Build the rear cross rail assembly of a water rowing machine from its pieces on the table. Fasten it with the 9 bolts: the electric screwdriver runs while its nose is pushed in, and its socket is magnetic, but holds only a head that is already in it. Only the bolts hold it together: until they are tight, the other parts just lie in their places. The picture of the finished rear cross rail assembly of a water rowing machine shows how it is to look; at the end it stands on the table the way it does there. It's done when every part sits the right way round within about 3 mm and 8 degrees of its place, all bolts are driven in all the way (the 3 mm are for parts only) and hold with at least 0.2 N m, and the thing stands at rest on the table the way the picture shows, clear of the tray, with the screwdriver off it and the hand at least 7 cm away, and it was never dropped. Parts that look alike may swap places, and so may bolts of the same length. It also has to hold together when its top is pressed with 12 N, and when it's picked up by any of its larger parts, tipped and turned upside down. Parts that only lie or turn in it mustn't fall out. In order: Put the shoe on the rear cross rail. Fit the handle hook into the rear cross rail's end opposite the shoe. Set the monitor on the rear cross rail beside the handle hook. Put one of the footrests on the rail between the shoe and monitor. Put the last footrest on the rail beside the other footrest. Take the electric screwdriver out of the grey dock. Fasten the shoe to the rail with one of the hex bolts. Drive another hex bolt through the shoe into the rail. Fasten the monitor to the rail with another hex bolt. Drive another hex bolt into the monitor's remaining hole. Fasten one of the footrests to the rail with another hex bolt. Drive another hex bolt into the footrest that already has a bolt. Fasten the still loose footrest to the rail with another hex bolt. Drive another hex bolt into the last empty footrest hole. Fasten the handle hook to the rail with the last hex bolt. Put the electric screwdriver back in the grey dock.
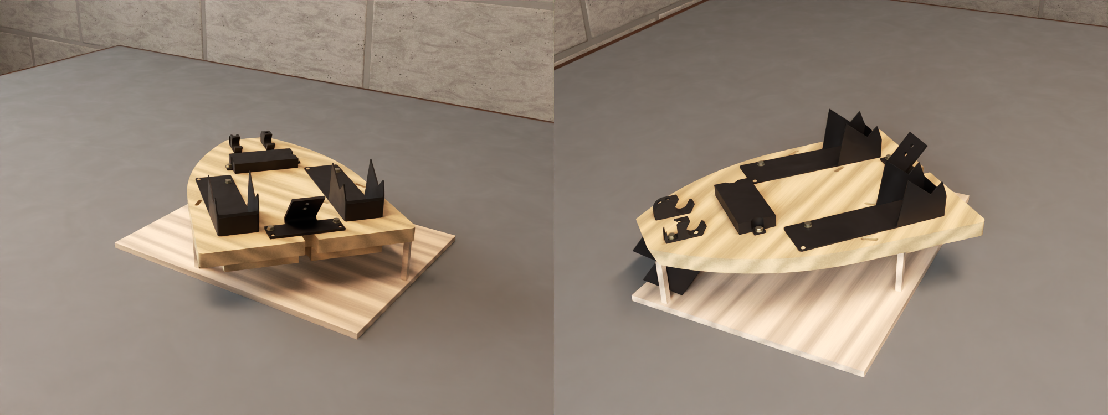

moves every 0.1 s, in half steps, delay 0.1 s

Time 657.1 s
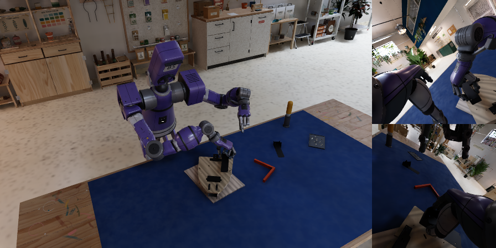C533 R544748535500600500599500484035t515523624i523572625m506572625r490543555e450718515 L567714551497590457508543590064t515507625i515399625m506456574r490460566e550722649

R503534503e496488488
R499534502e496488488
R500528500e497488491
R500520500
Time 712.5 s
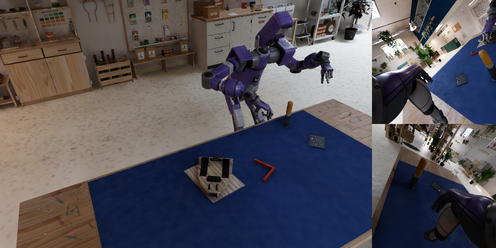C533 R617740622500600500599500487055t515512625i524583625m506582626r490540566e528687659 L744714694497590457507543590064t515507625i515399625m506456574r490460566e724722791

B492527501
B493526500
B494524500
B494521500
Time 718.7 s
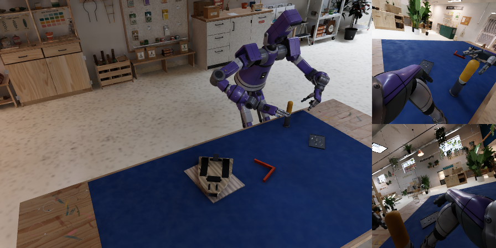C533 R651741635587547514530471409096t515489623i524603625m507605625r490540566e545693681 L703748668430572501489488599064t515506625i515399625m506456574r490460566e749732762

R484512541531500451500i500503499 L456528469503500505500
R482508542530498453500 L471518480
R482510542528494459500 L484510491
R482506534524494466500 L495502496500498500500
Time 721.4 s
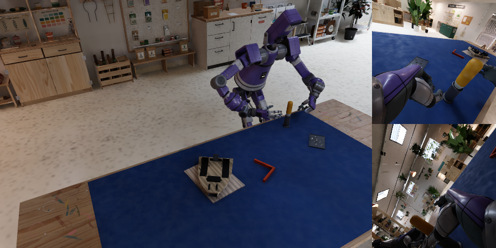C533 R645742649597490523522492403096t515488623i521601626m504606625r488607622e547700681 L693754660428569502489485598000t532448613i521461577m505458568r490461562e742737754

Lt501495495i500499496
Li500499497m500501499
Lt502498499
Lt500498498
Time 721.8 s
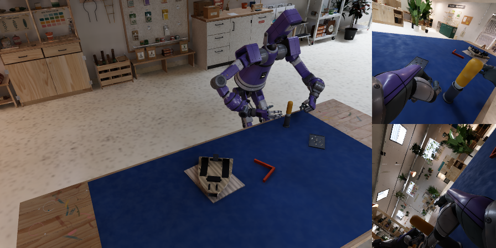C533 R645742649597490523522492403096t515488623i521601626m504606625r488607622e547700681 L693754660428569502489485598000t534437603i521458565m505460564r490462558e742737754

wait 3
Lt500499500
hold
R502500501
R516498501
R535494503
R553490505
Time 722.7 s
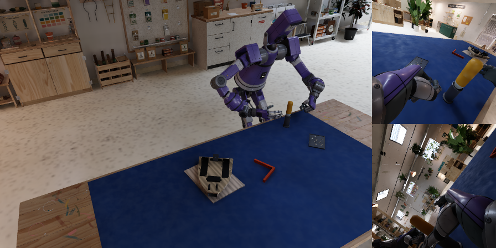C533 R647742649597490523522492403096t515488623i521601626m504607625r488607622e548702681 L693754660428569502489485598000t535435602i521458564m505460564r490462558e742737754

R561488505
R565490507
R563490506
R563490506
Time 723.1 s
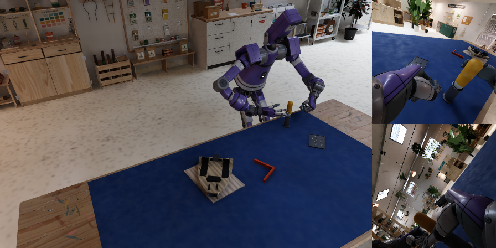C533 R658740650597489523522492403096t515488623i521601626m504607625r488607622e552706679 L693754660428569502489485598000t535435602i521458564m505460564r490462558e742737754

R560488503500502500500e532524485
R549490505
R538494506
R533498509
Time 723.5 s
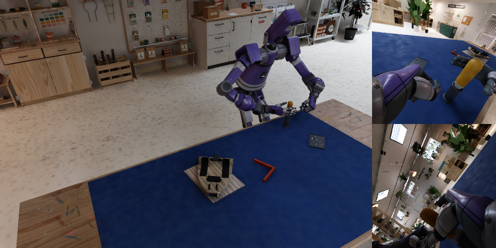C533 R671738651597489523522492403096t515488623i521601626m504607625r488607622e558711676 L693754660428569502489486598000t535435602i521458564m505460564r490462558e742736754

R532496506
R532496506
R529498507
R527498507
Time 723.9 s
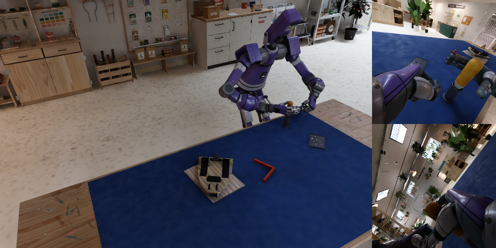C533 R678737653597489522522492403096t515488623i521601626m504607625r488607622e563715675 L693754660428569502489485598000t535435602i521458564m505460564r490462558e742736754

R527496507
R518498504
hold
hold
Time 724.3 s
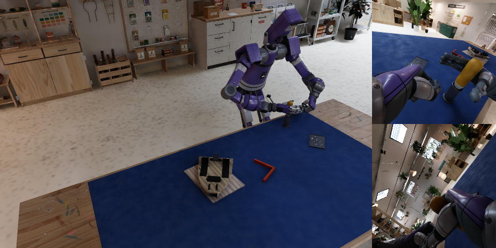C533 R683737654597489522522492403096t515488623i521601626m504607625r488607622e565718675 L693754660428569502489485598000t535435602i521458564m505460564r490462558e742736754

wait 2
Rt501502501i500501500m500499500
Rt507520504i500466499m500483499r500492501
Rt514546500i499440476m501447483r501458496
Rt514566485i499443446m501437454r502434469
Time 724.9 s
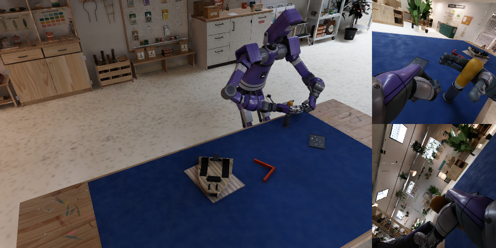C533 R683737654597489522522492403091t517492624i521594627m504602625r488605622e565718675 L693754660428569502489485598000t535435602i521458564m505460564r490462558e742736754

Rt512552481i499475444m501456443r502442444
Rt505532481i500498465m500486458r502473444
Rt504516487i500503486m500498485r501495470
R497500497t501510491i500503489m500500490r501501487
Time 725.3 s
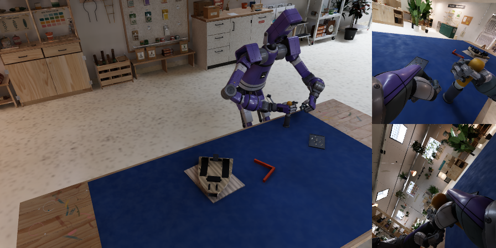C533 R683737655597489522522492403000t533556610i520538576m505539577r490535575e565718675 L693754660427569502489485598000t535435602i521458564m505460564r490462558e742736754

Rt501509492i500505488m501501489r500502487
R495498496t500506494i501505487m501501488r500503486
R494488498i501506486m501502487r500504484
R494480498t501505496i501507486m500503486r500505484
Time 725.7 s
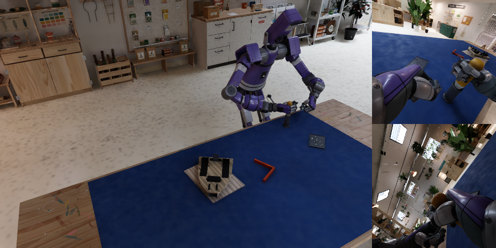C533 R684736654597488522522492403000t534561604i520537574m506538575r490534572e565718675 L693754660427569502489485598000t535435602i521458564m505460564r490462558e742736754

R494476498t501506496i501508485m500503485r500506483
R496470499m500504485r500507483
R496462499t500507496i501508485m500505484r500508482e488476492
R498450499t500508496i501508485m501506484
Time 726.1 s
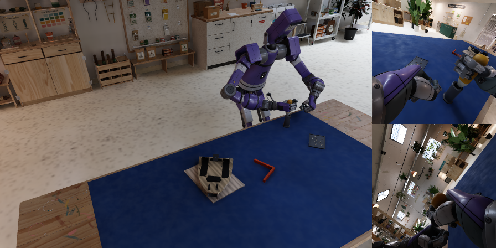C533 R683732654597488522521492403000t534561603i520537574m505537573r490533570e564716675 L693754660428569502489485598000t535435602i521458564m505460564r490462558e742736754

R498442499r500508482
R498430499t500509496i501508484m501506484
R498428499t500510495m500506483r500508482
R500432500r500508481
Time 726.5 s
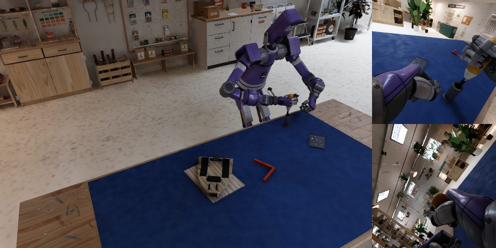C533 R683720654597488522521492403000t535561603i520536573m505537573r490533569e561711673 L693754660427569502489485598000t535435602i521458564m505460564r490462558e742736754

R500446500t499511493
R500460500t499512492i501507483m501506483r500508481
R500480500m501506482
Rt499512492r501508481
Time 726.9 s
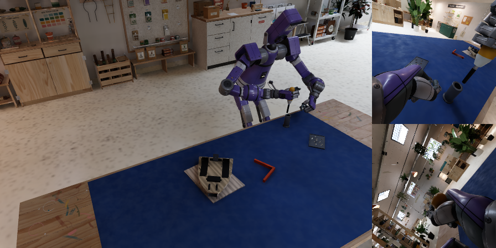C533 R683708654597489522521492403000t535562604i520536573m505536572r491532568e560706671 L693754660427569502489485598000t535435602i521458564m505460564r490462558e742736754

Rt499513491m501506482r501508480
hold
Ri501507483m501506481
hold
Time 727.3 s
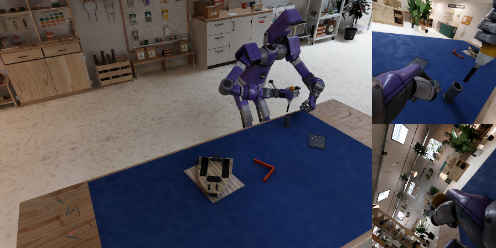C533 R683708654597489522521492403000t535563603i520536573m505536572r491531568e560706671 L693754660428569502489485598000t535435602i521458564m505460564r490462558e742736754

Rt498513491i501507482r500509481
hold
hold
hold
Rt499512492m501506481
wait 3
Rm501506480
hold
Ri502507482
Rt499512493
hold
Ri501507481
Rt498512492r500510482
hold
hold
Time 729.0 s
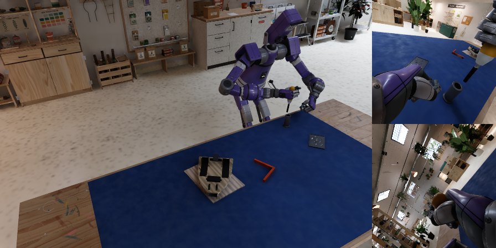C533 R683708654597489522521492403000t535562604i520535572m506535571r491530567e560706671 L693754660428569502489485598000t535435602i521458564m505460564r490462558e742736754

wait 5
Rr500510483
hold
hold
hold
Ri502507481
hold
hold
hold
hold
Rt499512493
hold
Rm502506480
Rt498512492
hold
Rm501506480
Rr500510484
hold
R499490497 L499492497503502497500
R498476493499498502500 L499482491508502490500
R497472489 L500478487511502485500
R498478487498498499500 L501482485513500481500
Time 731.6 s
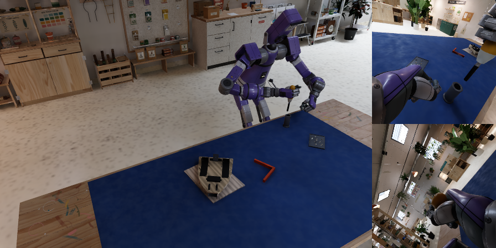C533 R683705653597489523522492403000t535562604i520535572m506535571r491530567e559705671 L693752659431572505489483598000t535435602i521458564m505460564r490462558e742735752

R497496489 L500494487513500481500
R497514491i501507480 L501506490511502485500
R497518495500500500500 L502510494507502492500
L501506498
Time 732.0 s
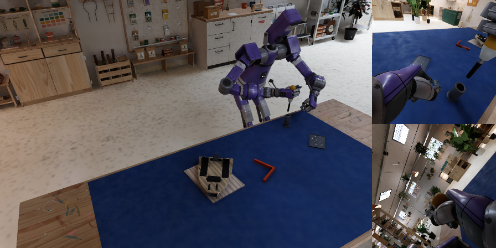C533 R682706651596488524523491403000t535562604i520535572m506535571r491530567e559704671 L694752657439579512488475596000t535435602i521458564m505460564r490462558e743732743

hold
hold
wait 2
B506501500
Ri501507481 B517504500
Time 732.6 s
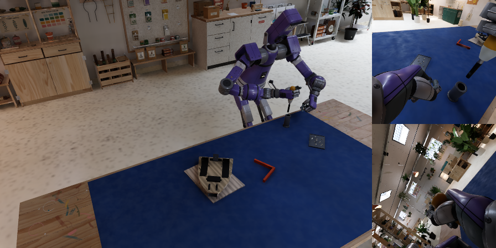C533 R682706651596488524523491403000t535562604i519535572m506535571r491530567e559705672 L694752657440579513488475596000t535435602i521458564m505460564r490462558e743731743

B532507500
Rm500506480 B544509501
B554511501
B560512501
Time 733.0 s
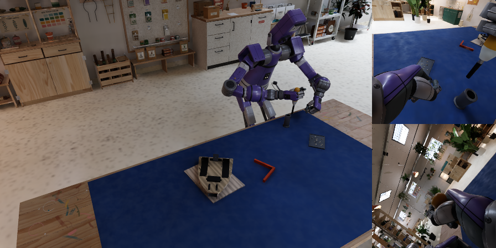C533 R689706642596488524523491403000t535562604i519535572m505535571r491530567e566705662 L700752648440579512488476596000t535435602i521458564m505460564r490462558e750732734

Ri502507481m501506480 B563513501
B562513501
B560512501
B554511500
